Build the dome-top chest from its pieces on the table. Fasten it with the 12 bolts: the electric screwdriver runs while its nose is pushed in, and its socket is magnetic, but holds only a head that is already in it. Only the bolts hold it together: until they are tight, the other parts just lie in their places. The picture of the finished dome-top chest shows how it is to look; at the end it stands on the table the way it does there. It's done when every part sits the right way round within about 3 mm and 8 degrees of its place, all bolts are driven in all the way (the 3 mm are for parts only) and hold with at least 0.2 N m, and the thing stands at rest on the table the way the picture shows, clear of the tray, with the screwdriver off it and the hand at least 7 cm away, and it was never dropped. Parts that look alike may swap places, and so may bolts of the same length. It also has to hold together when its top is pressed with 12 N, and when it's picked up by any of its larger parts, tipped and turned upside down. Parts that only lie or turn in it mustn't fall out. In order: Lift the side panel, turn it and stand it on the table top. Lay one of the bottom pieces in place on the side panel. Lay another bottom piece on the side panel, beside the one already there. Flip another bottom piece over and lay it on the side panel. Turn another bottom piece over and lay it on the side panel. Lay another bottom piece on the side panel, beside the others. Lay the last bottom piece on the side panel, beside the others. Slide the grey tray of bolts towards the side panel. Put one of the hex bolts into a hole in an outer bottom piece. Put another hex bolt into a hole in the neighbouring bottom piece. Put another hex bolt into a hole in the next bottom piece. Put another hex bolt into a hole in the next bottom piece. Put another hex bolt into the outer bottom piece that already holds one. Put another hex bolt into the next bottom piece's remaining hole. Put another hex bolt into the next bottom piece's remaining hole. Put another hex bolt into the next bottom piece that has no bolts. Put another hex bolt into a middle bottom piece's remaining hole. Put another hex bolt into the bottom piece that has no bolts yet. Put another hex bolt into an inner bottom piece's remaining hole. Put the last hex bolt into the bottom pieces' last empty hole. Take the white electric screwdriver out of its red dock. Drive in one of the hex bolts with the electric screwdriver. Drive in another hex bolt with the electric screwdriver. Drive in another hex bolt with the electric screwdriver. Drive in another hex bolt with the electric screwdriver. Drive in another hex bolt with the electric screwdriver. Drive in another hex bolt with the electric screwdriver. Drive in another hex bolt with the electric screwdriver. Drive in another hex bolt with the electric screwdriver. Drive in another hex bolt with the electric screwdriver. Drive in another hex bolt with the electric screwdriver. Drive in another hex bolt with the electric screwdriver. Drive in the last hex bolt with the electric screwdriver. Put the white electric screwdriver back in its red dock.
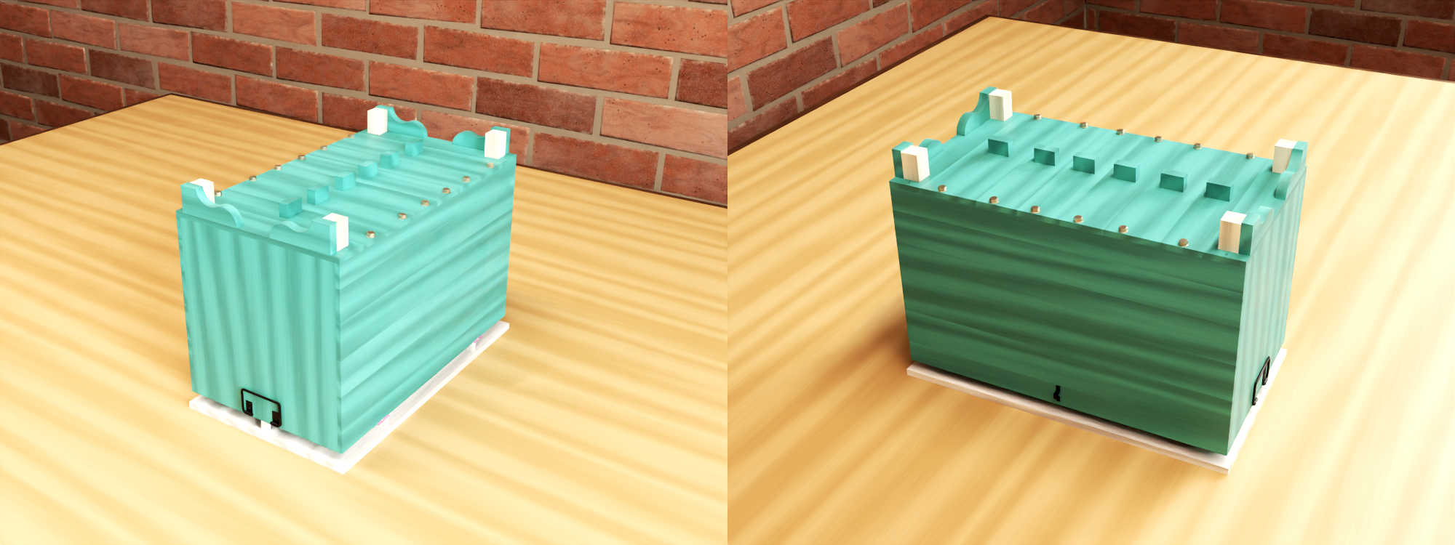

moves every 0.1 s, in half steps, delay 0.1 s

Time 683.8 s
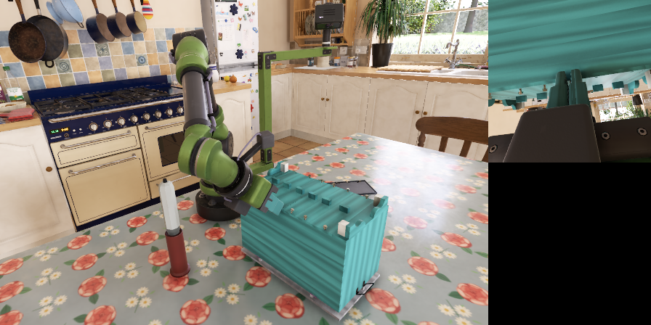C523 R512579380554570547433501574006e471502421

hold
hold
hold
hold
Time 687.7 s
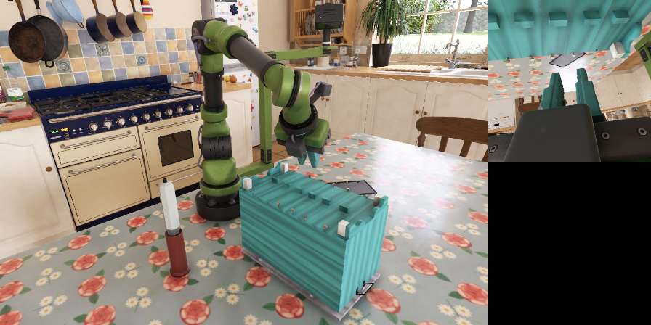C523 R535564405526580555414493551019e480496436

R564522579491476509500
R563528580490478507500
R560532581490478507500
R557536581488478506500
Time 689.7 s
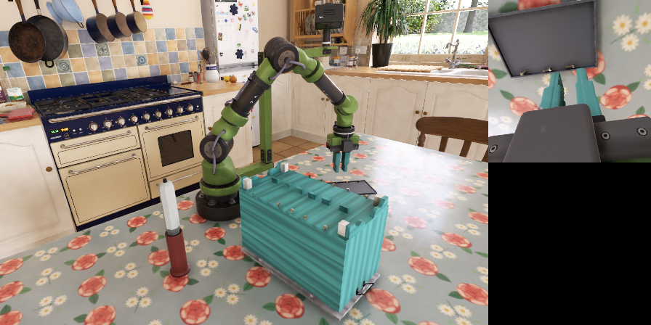C523 R578611486500600501400500490019e523508453

hold
hold
hold
R500500500
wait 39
R500508500
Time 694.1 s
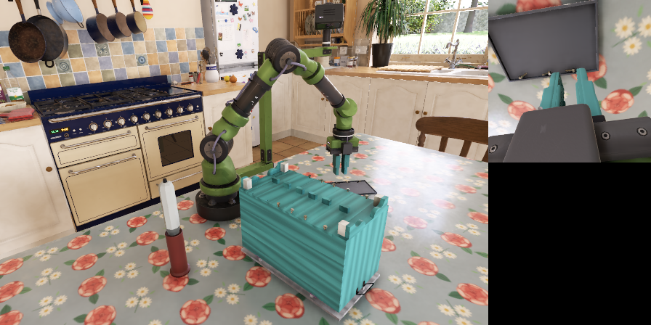C523 R578612486500600501400501490019e524509453

R502526501
R500540503
R499544502
R500536500
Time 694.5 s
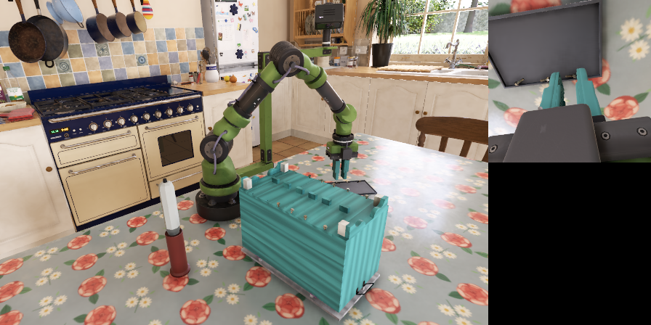C523 R579618486500600501400500490019e526511453

R500522500500498500500
R501510498
R500508500
R500506500
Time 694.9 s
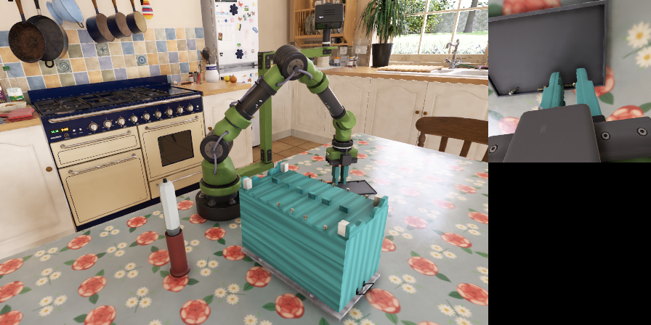C523 R579622486500600501401500489019e529514454

R500504500
R500504500500500500492
hold
hold
hold
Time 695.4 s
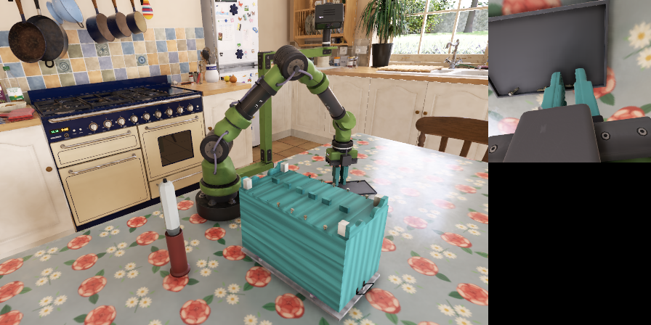C523 R579622486501600501401501489011e529514454

hold
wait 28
R498500499499494502500
R501490496499478502500
R503484492500460500500e497500480
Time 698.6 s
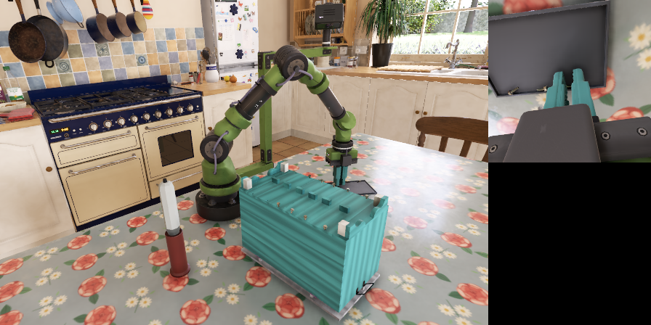C523 R579622486500600501401500486011e529514454

R507488488500446500500
R506502485500442500500
R505514489500452500500
R504518495500468500500
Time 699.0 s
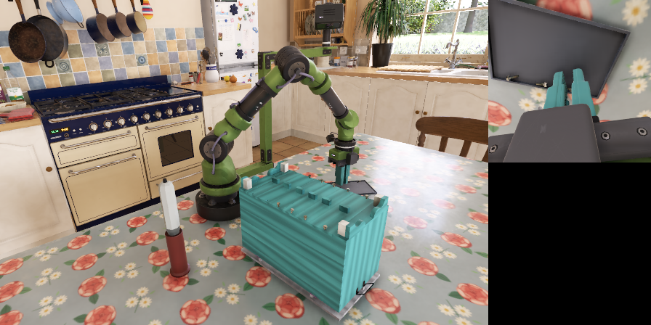C523 R580621484500600501414501450011e529514450

R502510497500484500500
hold
hold
hold
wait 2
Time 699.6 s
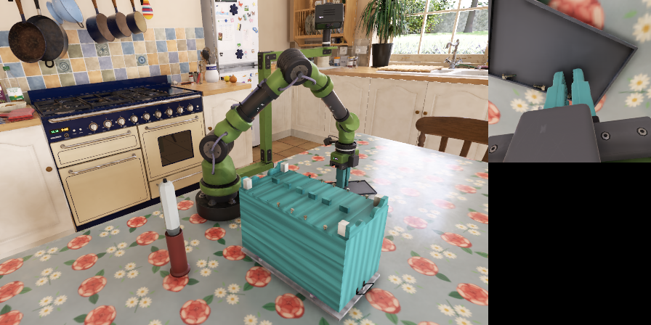C523 R580623483500600501419501441011e531516448

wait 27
R500500500500500500508
hold
hold
hold
R500492500
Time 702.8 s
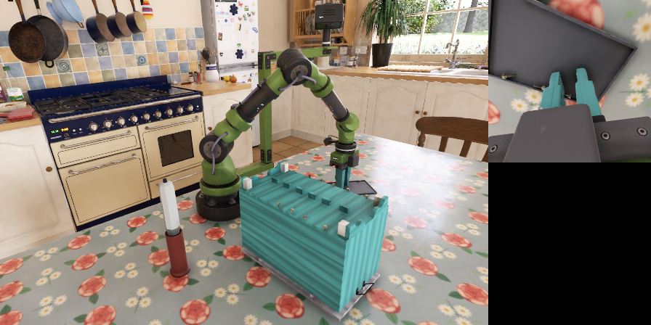C523 R580623483500600501419501441019e531516448

R500474500
R503458500503488492491
R507452500507468480500
R508458499508454472500
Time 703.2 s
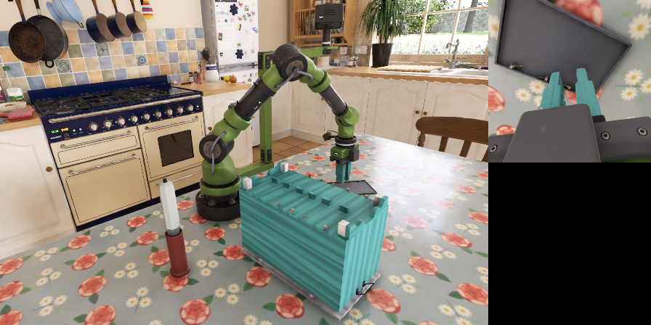C523 R581617483504600502423505436019e528513448

R509472501509448467500
R509482504508448466500
R508488506506448462500e467486471
R506490505504448461500
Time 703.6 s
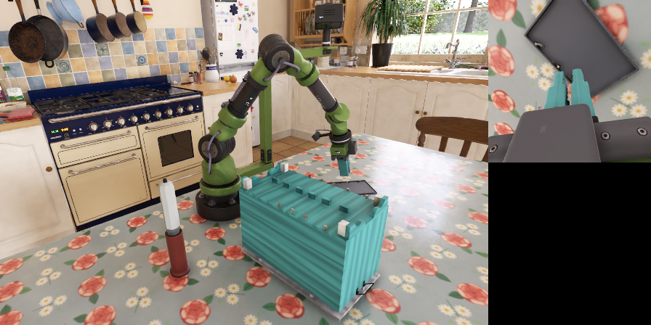C523 R583611484526596514456524413010e518507442

R504492505501450461500
R504492505498452462500
R500492507496452462500
R494492508493450462500
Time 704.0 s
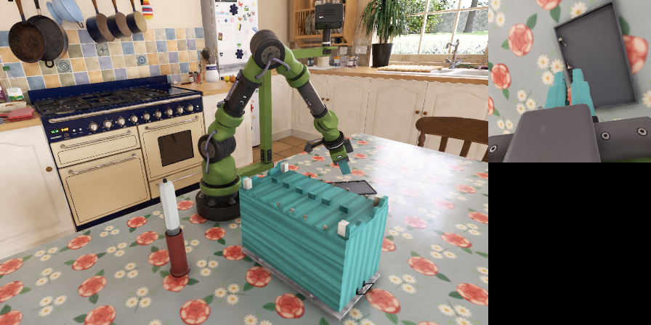C523 R584609485545585528499531405010e513504439

R490490507487450463500
R486490505483450465500
R486498502478452469500
R489512502475458477500
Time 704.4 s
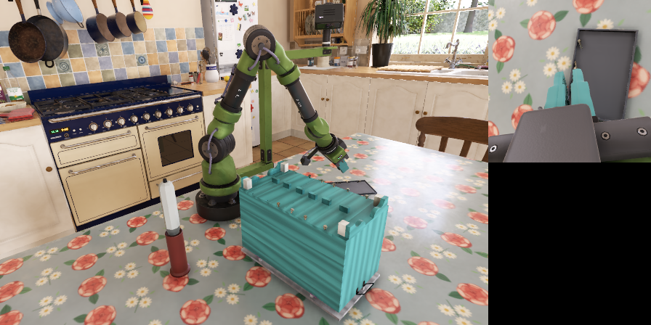C523 R581607486554575538541516410010e508500447

R494528501477470488500
R496532499485482497500
R498518499493492500500
R500506500
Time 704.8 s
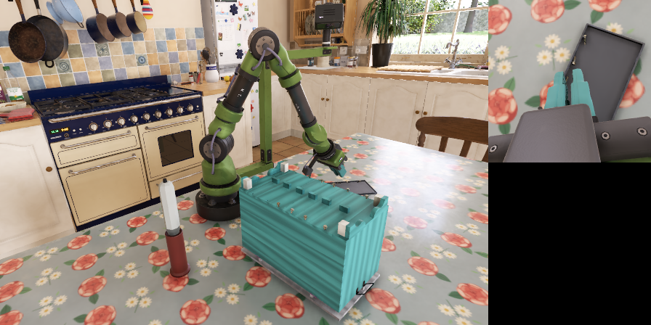C523 R580612486552576538559500419010e511501451

hold
R500500500
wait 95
R503496500503506502500
R507488500509518509500
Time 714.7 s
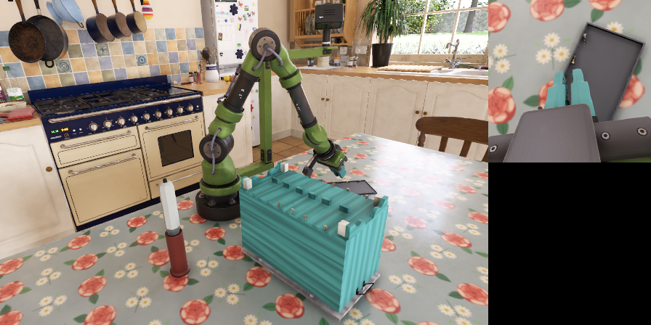C523 R580612486552576538559500419010e512502451

R512486501513532517500
R516492502518544523500
R514498501517552527500
R513498499516556529500
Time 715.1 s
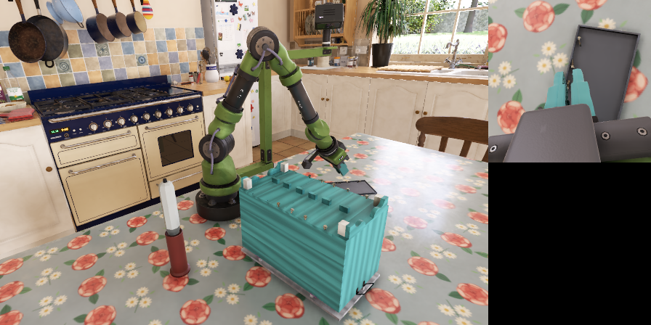C523 R582610486551579534539513409010e511501449

R508496499513558529509
R504492498513558529500
R500488500512556528500
R498486499510556527500
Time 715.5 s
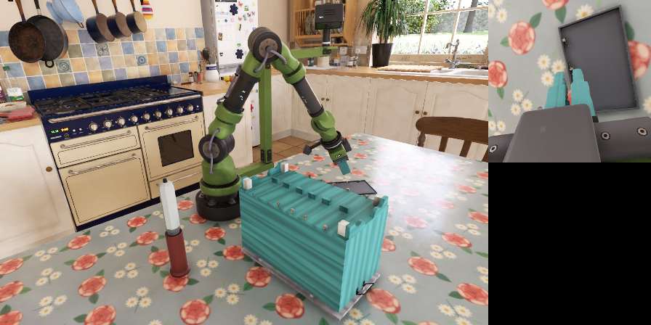C523 R584609486545587522494527404010e512502449

R497486500510558527500
R494486501510558527500
R493486500507558528500
R492488501506560526500
